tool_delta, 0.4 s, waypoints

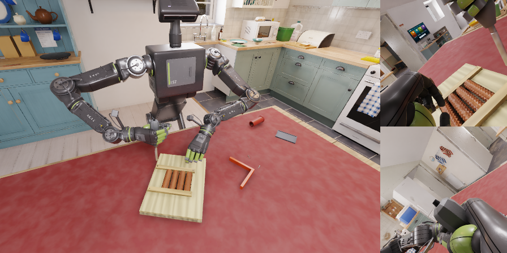R -85 435 613, 76 -2 65, 65 -5 -76, 0, tips 15 51 122, 16 60 124, 6 43 78, -10 38 74, -22 35 71. L 14 592 549, -26 92 -30, 37 38 85, 3, tips 17 -34 107, 18 -60 108, 6 -44 74, -10 -40 66, -21 -39 59. Base. Camera 681, 2 58 81, 100 -3 0

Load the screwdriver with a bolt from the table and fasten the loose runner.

R500500500500499500501t502514494i502489496m500499495r500503492l501504489 L399612455474490532499t500500500i500500500m500501500r500500499l500499499 B500500500
